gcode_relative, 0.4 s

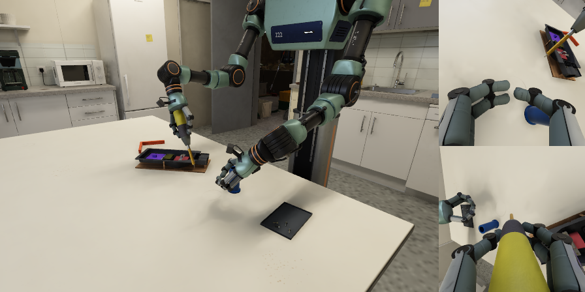R 557 -135 956, 2 45 -89, 18 -88 -44, 28, tips 0 -22 145, 12 24 146, -12 21 146. L 564 84 853, 31 -69 -65, -72 -62 31, 5, tips 0 11 129, 12 -11 131, -12 -10 131. Base. Camera 996 618 1221, -59 -73 -35, -78 63 0

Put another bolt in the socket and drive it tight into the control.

T1 G91 G1 X-21.7 Y-89.0 Z1.8 A-13.7 B-2.2 C9.2 S12.8
T2 G91 G1 X-4.9 Y11.4 Z-6.1 A9.0 B-8.2 C-12.4 S4.8
